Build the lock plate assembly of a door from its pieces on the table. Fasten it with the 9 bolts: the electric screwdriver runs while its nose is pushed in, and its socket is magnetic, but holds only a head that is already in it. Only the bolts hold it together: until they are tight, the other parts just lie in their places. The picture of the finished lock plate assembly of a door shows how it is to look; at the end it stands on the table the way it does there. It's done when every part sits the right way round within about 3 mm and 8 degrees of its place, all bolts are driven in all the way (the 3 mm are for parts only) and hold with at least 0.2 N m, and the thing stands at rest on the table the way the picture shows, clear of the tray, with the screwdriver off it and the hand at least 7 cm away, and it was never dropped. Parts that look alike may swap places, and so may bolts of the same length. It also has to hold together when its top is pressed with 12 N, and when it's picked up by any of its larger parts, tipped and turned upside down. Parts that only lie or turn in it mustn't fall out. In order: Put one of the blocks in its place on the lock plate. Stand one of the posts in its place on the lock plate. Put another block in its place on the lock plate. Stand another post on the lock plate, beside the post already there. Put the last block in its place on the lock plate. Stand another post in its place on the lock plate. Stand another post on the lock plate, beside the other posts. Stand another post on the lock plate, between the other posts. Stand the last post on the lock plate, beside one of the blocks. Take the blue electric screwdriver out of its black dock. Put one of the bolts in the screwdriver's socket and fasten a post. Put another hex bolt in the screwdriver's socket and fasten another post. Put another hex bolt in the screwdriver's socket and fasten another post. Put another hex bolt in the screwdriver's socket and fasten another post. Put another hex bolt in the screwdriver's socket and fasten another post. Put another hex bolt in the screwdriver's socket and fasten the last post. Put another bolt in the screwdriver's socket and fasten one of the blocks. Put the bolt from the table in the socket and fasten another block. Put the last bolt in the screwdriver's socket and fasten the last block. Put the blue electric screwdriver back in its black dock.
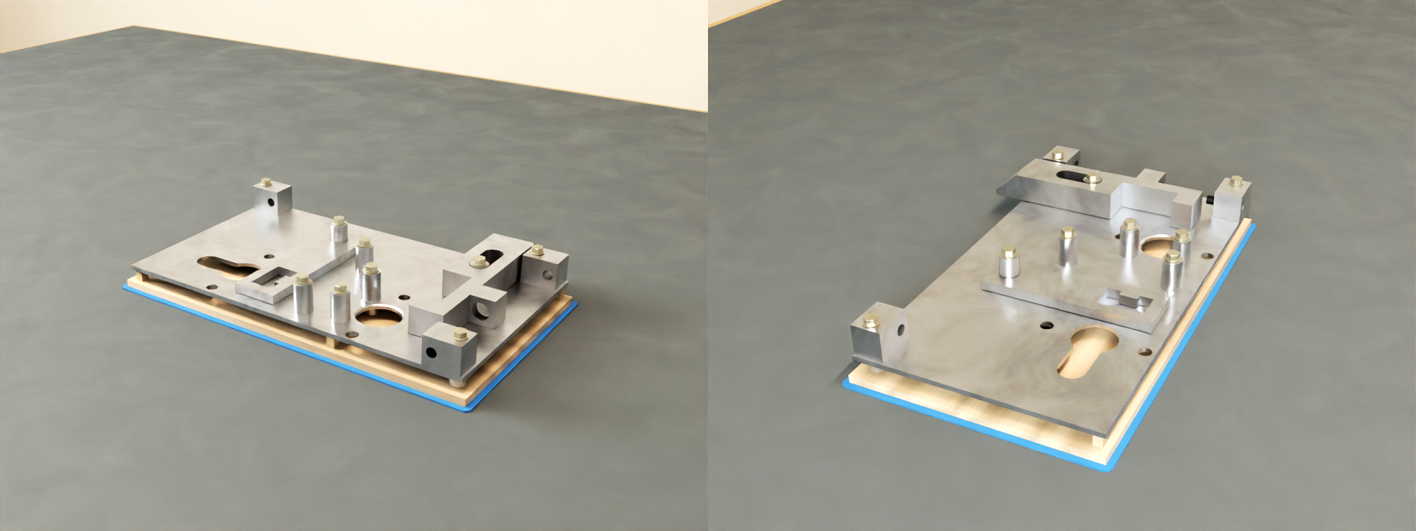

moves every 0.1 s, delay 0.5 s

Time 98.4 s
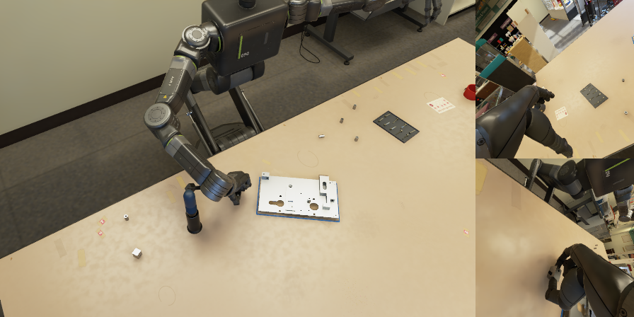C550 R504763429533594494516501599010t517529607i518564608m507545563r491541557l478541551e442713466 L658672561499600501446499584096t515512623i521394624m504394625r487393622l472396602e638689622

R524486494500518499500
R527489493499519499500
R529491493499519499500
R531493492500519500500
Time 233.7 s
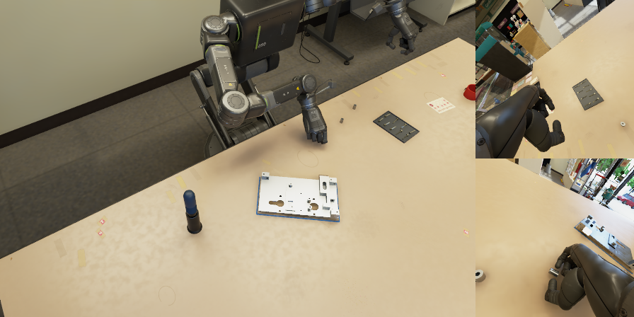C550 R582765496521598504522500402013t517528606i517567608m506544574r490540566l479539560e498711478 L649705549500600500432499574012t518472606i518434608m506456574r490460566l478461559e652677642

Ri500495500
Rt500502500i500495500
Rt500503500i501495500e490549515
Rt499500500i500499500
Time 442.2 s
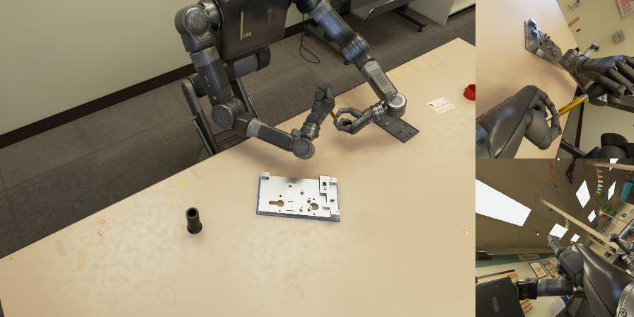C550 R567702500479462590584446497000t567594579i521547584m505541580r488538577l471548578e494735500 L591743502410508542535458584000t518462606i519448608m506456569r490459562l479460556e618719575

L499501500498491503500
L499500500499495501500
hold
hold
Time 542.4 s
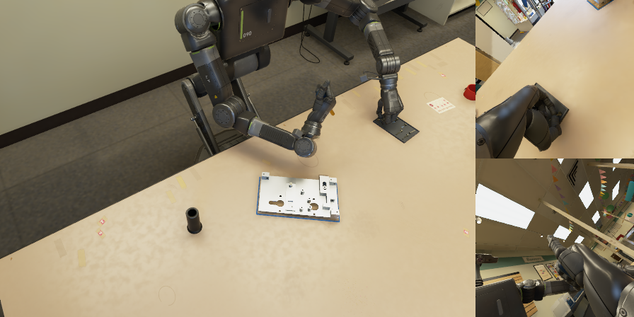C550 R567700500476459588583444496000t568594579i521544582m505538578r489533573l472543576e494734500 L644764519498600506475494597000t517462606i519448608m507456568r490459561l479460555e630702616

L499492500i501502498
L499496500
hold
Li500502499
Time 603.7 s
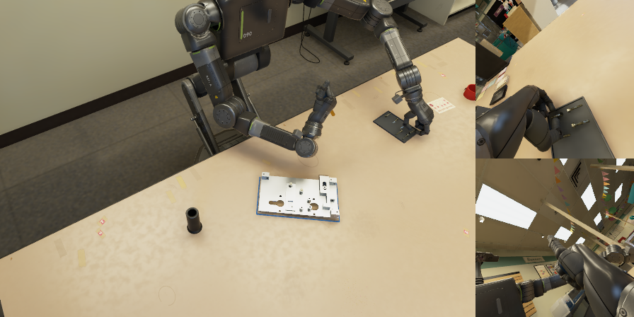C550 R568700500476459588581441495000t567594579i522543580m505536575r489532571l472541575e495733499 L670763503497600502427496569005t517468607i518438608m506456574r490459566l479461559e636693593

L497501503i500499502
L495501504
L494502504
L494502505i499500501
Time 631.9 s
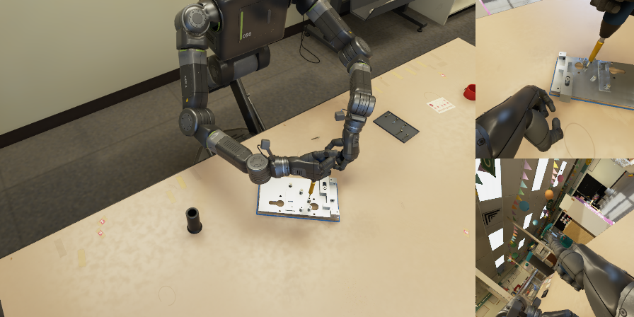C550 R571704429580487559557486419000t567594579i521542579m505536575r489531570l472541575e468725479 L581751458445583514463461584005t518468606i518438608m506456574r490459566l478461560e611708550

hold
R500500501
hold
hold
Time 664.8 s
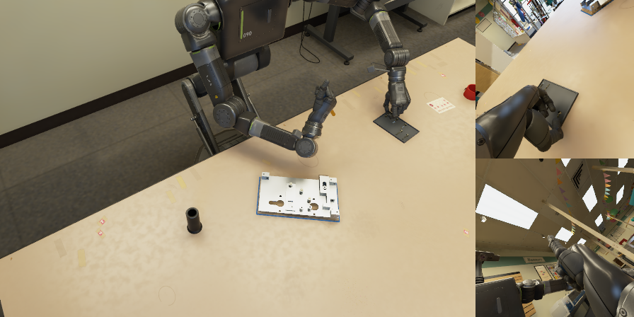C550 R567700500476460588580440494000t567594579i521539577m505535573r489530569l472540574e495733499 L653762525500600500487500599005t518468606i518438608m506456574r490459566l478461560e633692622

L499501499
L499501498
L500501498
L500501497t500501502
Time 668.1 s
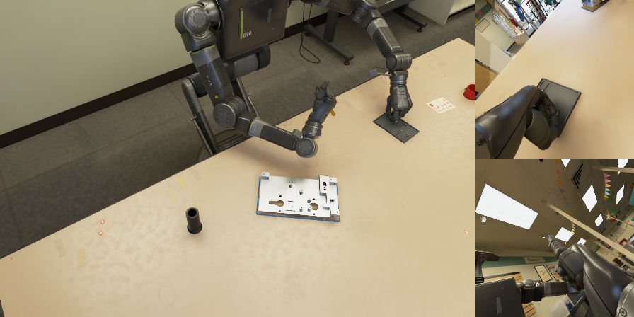C550 R567700500476460588580440494000t567594579i521539577m505535573r489530569l472540574e495733499 L654764523500600501487499599000t518462606i519447608m506456569r490459561l479460556e630700619

L499488500
L499487501m500500501
L498491501
hold
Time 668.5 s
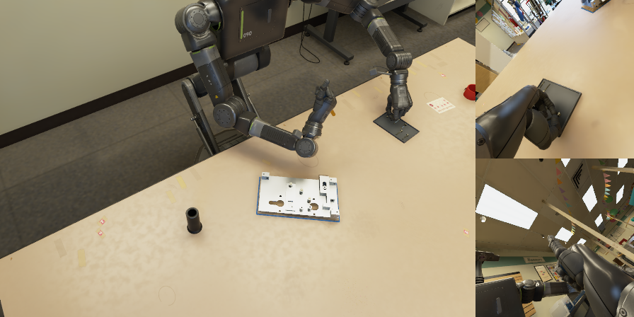C550 R568700500476460588580440494000t567594579i521539577m505535573r489530569l472540574e495733499 L654762523500600501487499599000t518461606i519448608m506456568r490459561l479460556e630699620

hold
hold
Lt500499500r500500501
L499498500
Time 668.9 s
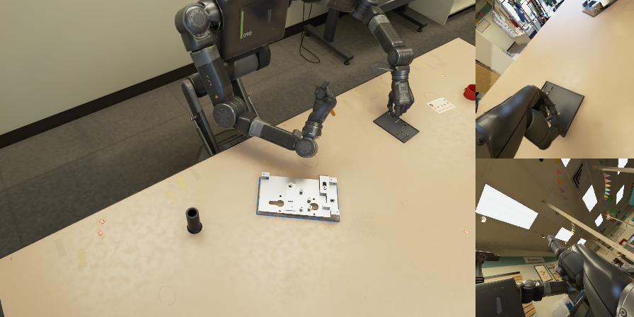C550 R567700500476460588580440494000t567594579i521539577m505535573r489530569l472540574e495733499 L654758523500600501487499599000t518461606i519447608m506456569r490459561l479460556e631698620

hold
hold
hold
hold
hold
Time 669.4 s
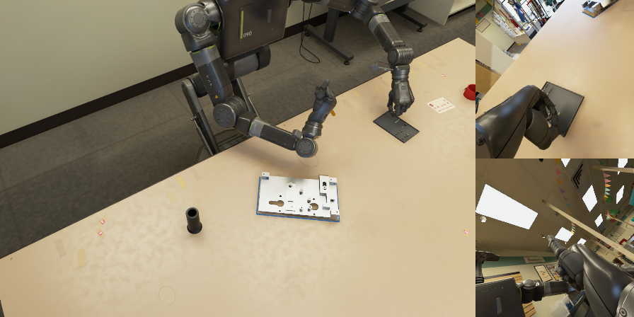C550 R567700500476460588580440494000t567594579i521539577m505535573r489530569l472540574e495733499 L654758523500600501487499599000t518461606i519447608m506456569r490459562l479460556e631697621

hold
Li500502498
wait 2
Lt499499499
hold
Li500502499
hold
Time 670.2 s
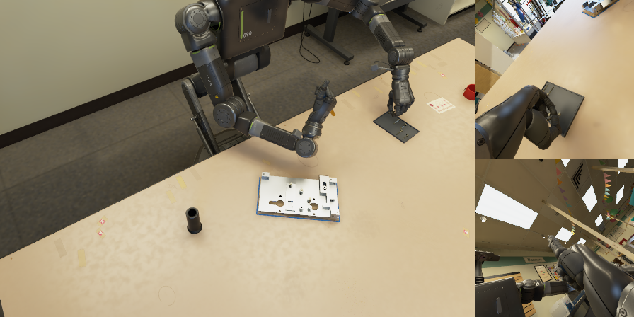C550 R567700500476460588580440494000t567594579i521539577m505535573r489530569l472540574e495733499 L654758523500600501487499599000t518461606i519447608m506456569r490459562l479460556e631697621

hold
hold
hold
hold
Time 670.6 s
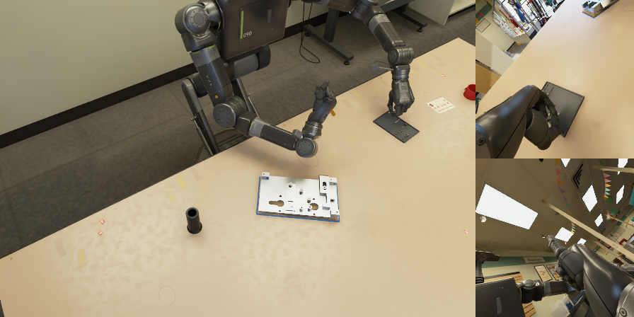C550 R567700500476460588580440494000t567594579i521539577m505535573r489530569l472540574e495733499 L654758523500600501487499599000t517462606i519448607m506456569r490459562l479460556e631697621

hold
L497498500
L492495498500500502500
L486492496500500505500
L478489493500499509500
L471488492501499511500
L465488489501498514500
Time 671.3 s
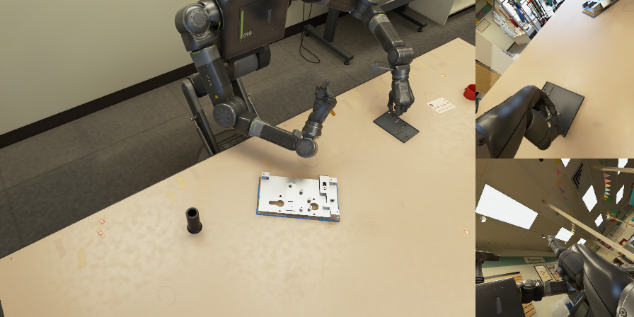C550 R567700500476460588580440494000t567594579i521539577m505535573r489530569l472540574e495733499 L654758523500600501487499599000t517462606i519448608m506456569r490459562l479460556e631697621

L461488487500498517500
L461490488500498519500
L464492490501497519500
L467494491501497519500
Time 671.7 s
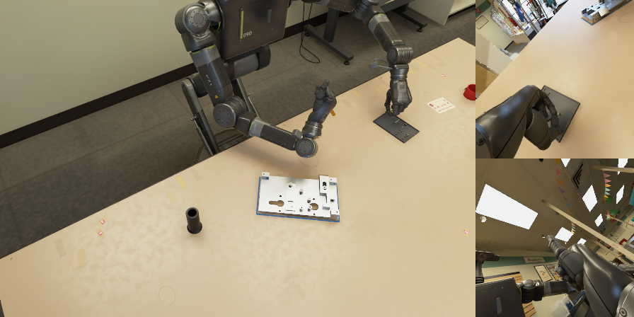C550 R567700500476460588580440494000t567594579i521539577m505535573r489530569l472540574e495733499 L647755521491600501486498599000t517462606i519448608m506456569r490459562l479460556e631698619

L469495491500497519500
L471497491500496519500
L472498491500496519500
L474497492500496519500
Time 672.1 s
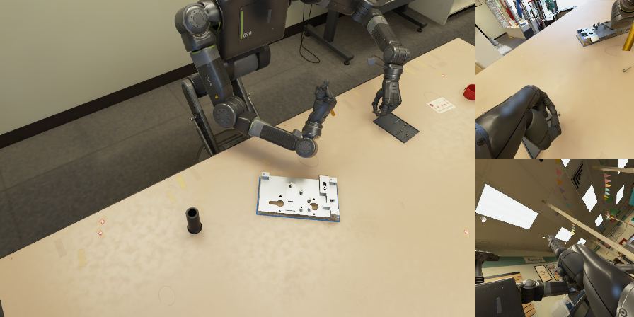C550 R567700499476460588580440494000t567594579i521539577m505535573r489530569l472540574e495733499 L631751516466594501484493599000t517462606i519448608m506456569r490459562l479460556e630701616

L476497492499496519500
L478497494499495519500
L479498495499495518500t501498499
L480498495499495518500t501498500
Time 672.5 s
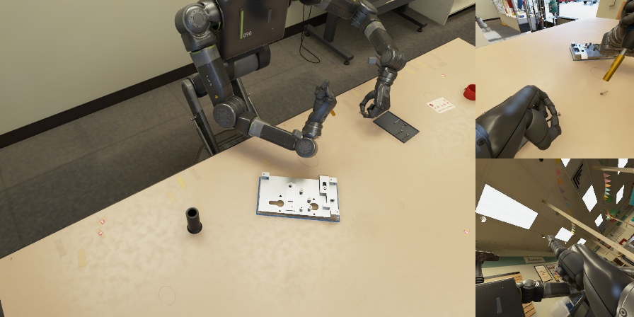C550 R567700500476460588580440494000t567594579i521539577m505535573r489530569l472540574e495733499 L618749512442581499482488598000t517462606i519448608m506456569r490459562l479460556e629706613

L481498494499495519500
L482499494499495519500e491513499
L483500495499494518500
L485499496499494518500
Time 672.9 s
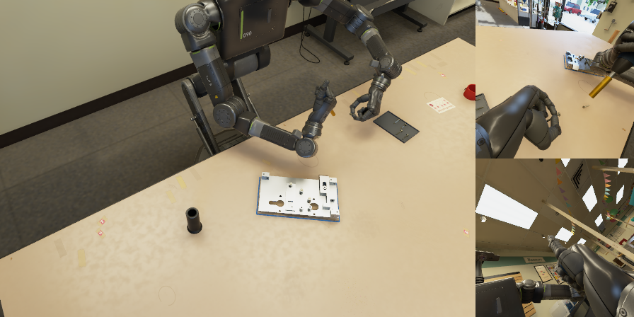C550 R567700500476460588580440494000t567594579i521539577m505535573r489530569l472540574e495733499 L607748509422562494480483596000t517462606i519448608m506456569r490459562l479460556e625712612

L487499496499494517500
L488498496499495514500
L489496497500497510500
L490493496500498506500
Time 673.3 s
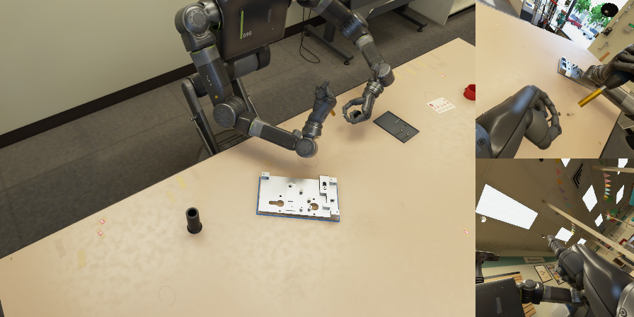C550 R567700500476460588580440494000t567594579i521539577m505535573r489530569l472540574e495733499 L599747506409539487478479595000t518461607i519447608m506456569r490459562l479460556e621717612

L491492496
hold
L497498500
hold
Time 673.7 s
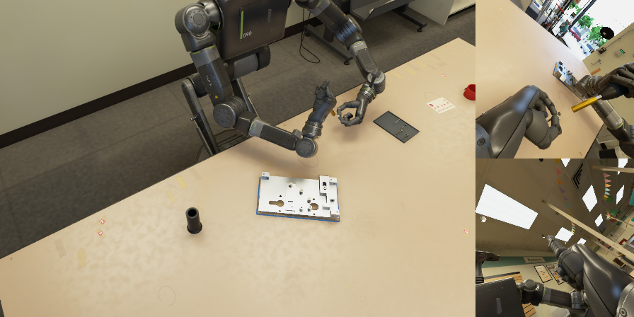C550 R567700500476460588580440494000t567594579i521539577m505535573r489530569l472540574e495733499 L594746504404517480476474594000t518461607i519447608m506456569r490459562l479460556e617722612

L499498500t500499499
L499498500
hold
hold
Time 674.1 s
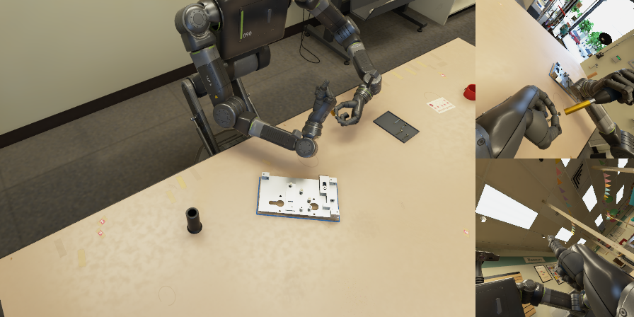C550 R567700500476460588580440494000t567594579i521539577m505535573r489530569l472540574e495733499 L592744503403514478475473593000t518461607i519447608m506456569r490459562l479460556e616723612

hold
hold
hold
hold
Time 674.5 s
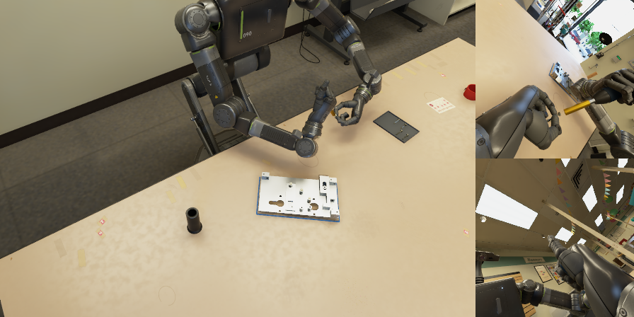C550 R567700500476460588580440494000t567594579i521539577m505535573r489530569l472540574e495733499 L592744503403514478475473593000t518462606i519447608m506456569r490459562l479460556e616723612

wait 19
L498498499498501499500
L497496498495501499500
L497495498494502499500
L497496499495502499500
L498496499496501499500
L498497499t499499499
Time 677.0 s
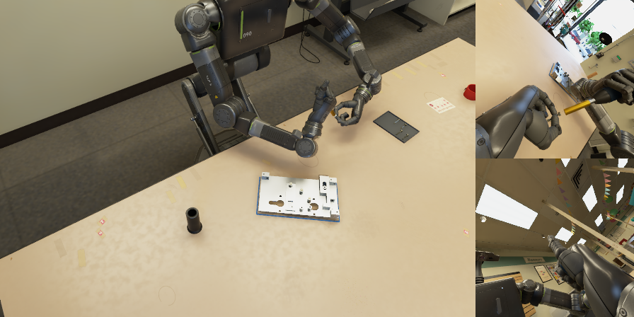C550 R567700500476460588580440494000t567594579i521539577m505535573r489530569l472540574e495733499 L592744503403514479476474593000t518462606i519448608m506456569r490459562l479460556e616723612

hold
L498498499
hold
hold
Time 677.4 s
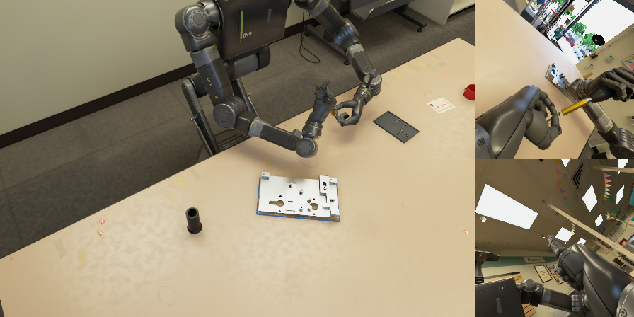C550 R567700500476460588580440494000t567594579i521539577m505535573r489530569l472540574e495733499 L591742502403514480477481596000t518462606i519448608m506456569r490459562l479460556e615725611

L497499500
hold
L497500500
L497500500t501498500
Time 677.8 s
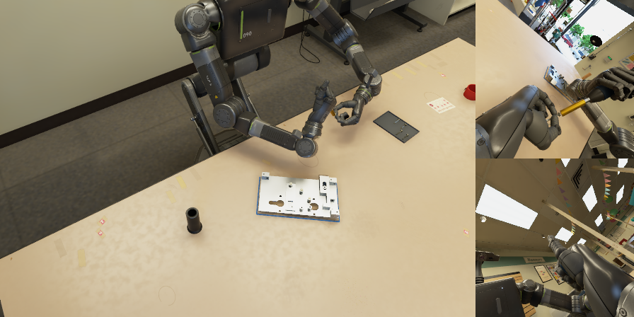C550 R567700500476460588580440494000t567594579i521539577m505535573r489530569l472540574e495733499 L591742502403514480477482596000t517462606i519448608m506456569r490459562l479460556e615725611

L497500500
L497499500
L498499500501501497500
L499498500502502494500
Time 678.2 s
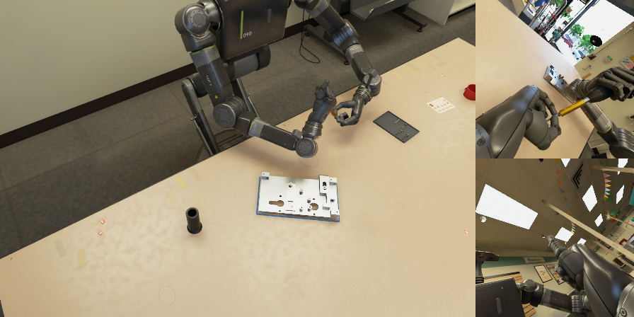C550 R567700500476460588580440494000t567594579i521539577m505535573r489530569l472540574e495733499 L590742502403514480477482596000t517462606i519448608m506456569r490459562l479460556e614725611

L499497500502502492500t500499499
L499497500502502492500
L500496500502502492500
L500496500503502493500
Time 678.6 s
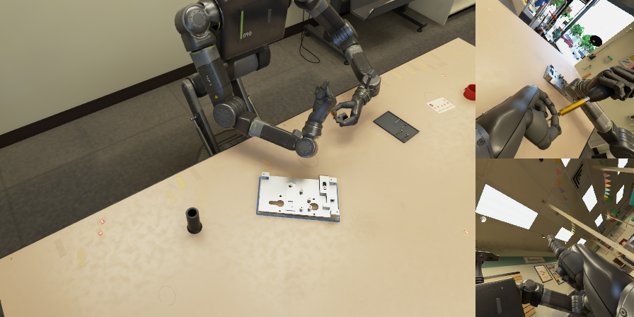C550 R567700500476460588580440494000t567594579i521539577m505535573r489530569l472540574e495733499 L589742502403514480478482596000t517462606i519447608m506456569r490459562l479460556e615725611

L500496500502502495500
L499497501501502497500
L498498500502505500500
L498498499504508503500
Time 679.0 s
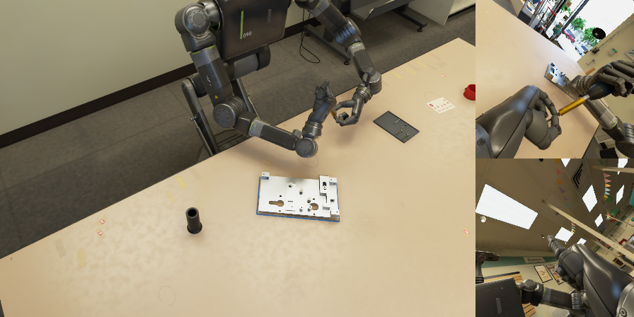C550 R567700500476460588580440494000t567594579i521539577m505535573r489530569l472540574e495733499 L590742502405525483478482596000t517462606i519448608m506456569r490459562l479460556e618721610

L499498499506510504500
L499498499506511504500
L499499499506511504500
L499499499506511504500
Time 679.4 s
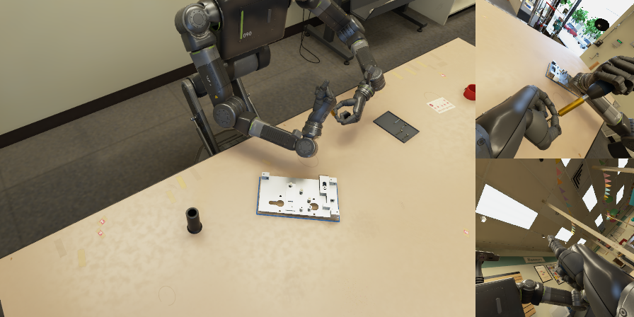C550 R567700500476460588580440494000t567594579i521539577m505535573r489530569l472540574e495733499 L590742502406531487480480596000t517462606i519447608m506456569r490459562l479460556e620720608

L498499500506511505500
L498499500505511504500
L498499500503507503500
R499498500500500499500
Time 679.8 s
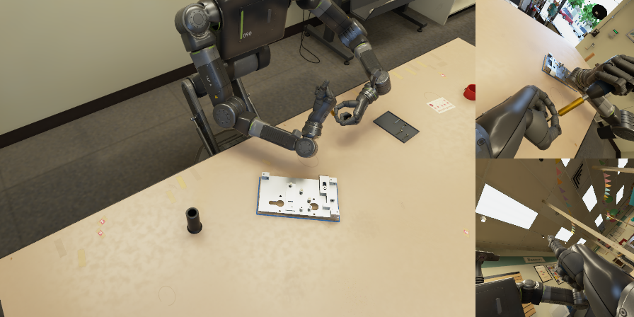C550 R567700499476460588580440494000t567594579i521539577m505535573r489530569l472540574e495733499 L590741502403526504496472596000t517462606i519448608m506456569r490459562l479460556e621719599

hold
L498498500500500499500
L498499500
hold
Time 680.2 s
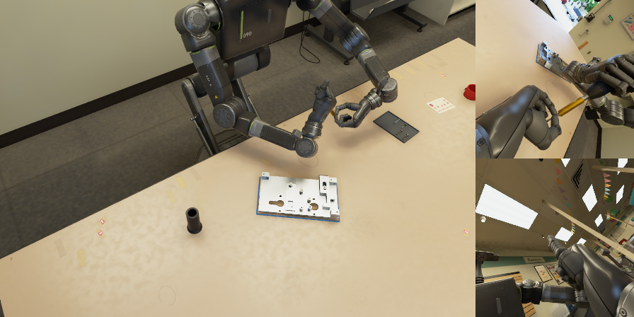C550 R567700500476460588580440495000t567594579i521539577m505535573r489530569l472540574e495733499 L590741502404519519511465593000t517462606i519448607m506456569r490459562l479460556e621719592

hold
hold
hold
hold
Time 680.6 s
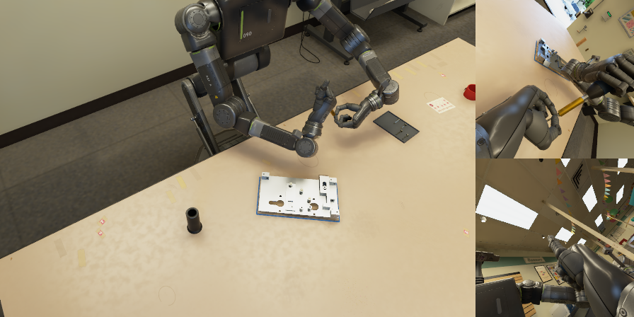C550 R567699500476460588580440494000t567594579i521539577m505535573r489530569l472540574e495733499 L590741502404518521513464592000t517462606i519448607m506456569r490459562l479460556e621719590

hold
hold
hold
hold
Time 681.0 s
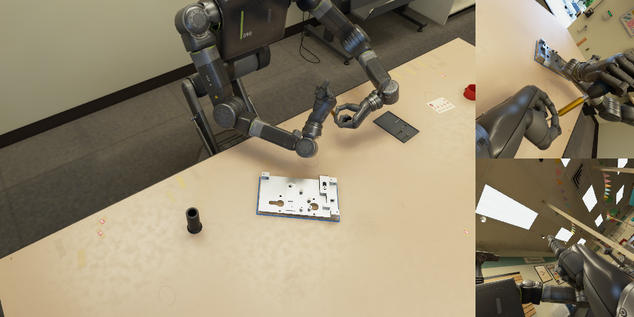C550 R568700499476460588580440494000t567594579i521539577m505535573r489530569l472540574e495733499 L590741502404518521513464592000t517462606i519448607m506456569r490459562l479460556e621719590

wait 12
L499499501
L500501501
L500502501502501503500
L500502501505501508500
L500502500507501510500
L500501501508501510500
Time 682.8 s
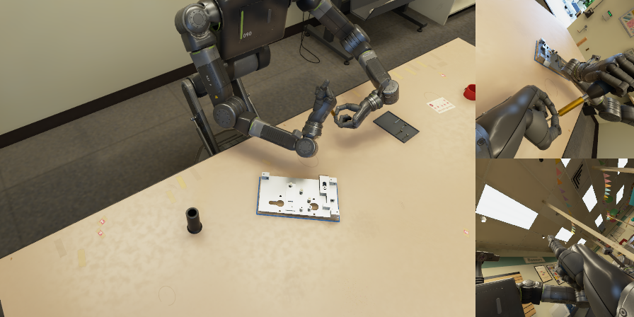C550 R568700499476460588580440494000t567594579i521539577m505535573r489530569l472540574e495733499 L590741502404518521513464592000t517462606i519448607m506456569r490459562l479460556e621719591

L500500501507501509500
L499501501506501508500
L499500500504500505500
hold
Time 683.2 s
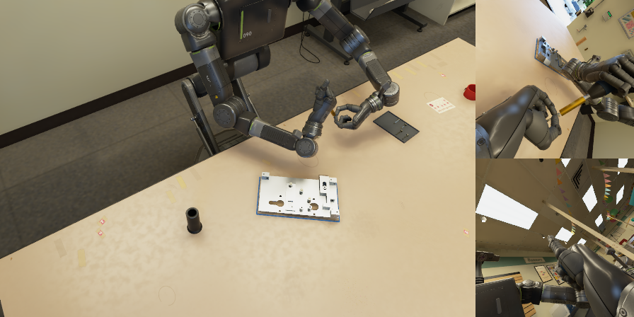C550 R568700499476460588580440494000t567594579i521539577m505535573r489530569l472540574e495733499 L590742502403510522517461590000t517462606i519448607m506456569r490459562l479460556e620720588

hold
hold
hold
hold
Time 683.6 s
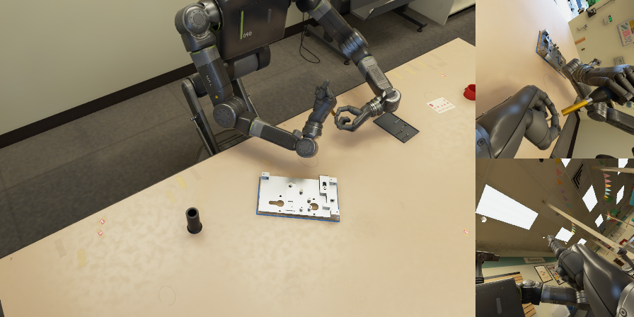C550 R568700499476460588580440494000t567594579i521539577m505535573r489530569l472540574e495733499 L591742503403497524523455587000t517462606i519448607m506456569r490459562l479460556e619721586

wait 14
L498497500
L497496499501500500500
hold
L498498500
L498498500
L498497500
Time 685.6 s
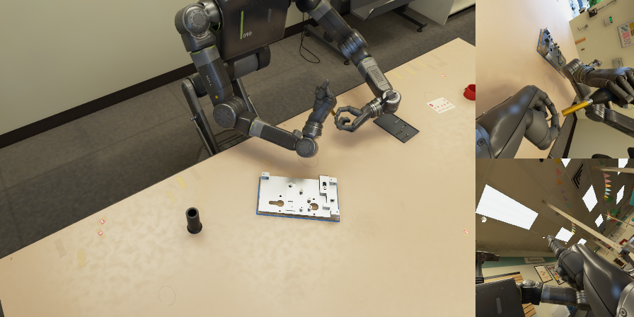C550 R568700499476460588580440494000t567594579i521539577m505535573r489530569l472540574e495733499 L591742502403495524523454586000t517462606i519448607m506456569r490459562l479460556e618721585

L498498500
L498499500
L497499501
L497499501
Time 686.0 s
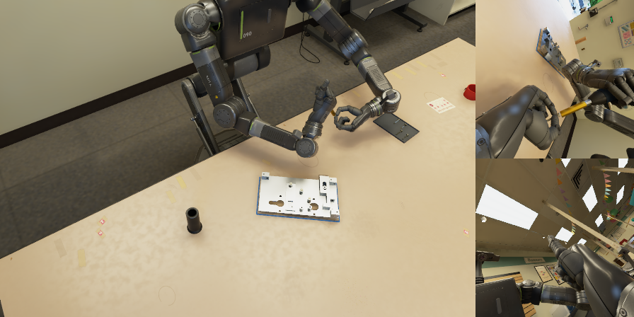C550 R568700499476460588580440494000t567594579i521539577m505535573r489530569l472540574e495733499 L590742502403495524523454586000t517462606i519448607m506456569r490459562l479460556e618721585

L497499501
L497499501e502498502
L496499501
L497499501499501499500
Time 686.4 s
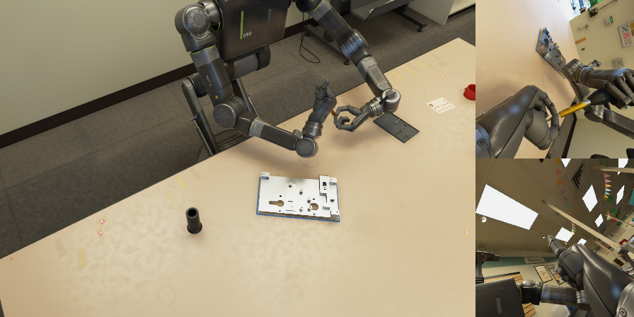C550 R568700499476460588580440494000t567594579i521539577m505535573r489530569l472540574e495733499 L590741502403495524523454585000t517462606i519448607m506456569r490459562l479460556e618721586

L498499500499502496500
L499498500498503494500
L499498500498504493500
L500498499498504493500
